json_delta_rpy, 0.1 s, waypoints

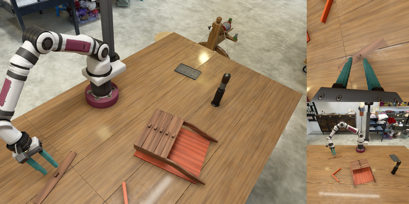R 194 -408 54, 36 19 -91, -29 -90 -31, 34. Camera 682 -484 829, -41 56 -72, 75 65 8

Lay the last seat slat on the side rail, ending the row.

{"arm": {"position": {"x": 13.0, "y": 3.3, "z": -2.0}, "rotation": {"roll": -10.3, "pitch": 15.7, "yaw": 29.3}}}
